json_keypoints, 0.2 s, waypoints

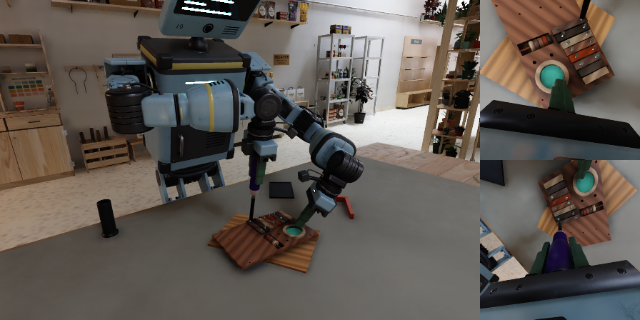R 456 -29 192, -19 1 -98, 96 -20 -19, 34. L 533 73 44, -34 -41 -84, -76 64 0, 0. Base. Camera 1022 -445 472, -80 51 -31, 55 83 -3
{"right": {"points": [479.3, -30.1, 309.5, 430.0, -23.3, 197.0, 481.9, -34.1, 186.6]}, "left": {"points": [574.5, 121.7, 145.7, 525.5, 79.0, 44.3, 540.8, 66.1, 44.3]}, "base": [0.0, 0.0, 0.000]}

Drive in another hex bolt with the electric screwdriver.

{"right": {"points": [464.1, -29.3, 312.5, 427.8, -24.1, 196.5, 466.8, -32.1, 190.9]}, "left": {"points": [572.5, 121.7, 137.4, 523.9, 80.1, 35.4, 539.4, 67.2, 35.3]}, "base": [0.3, 0.4, 0.000]}
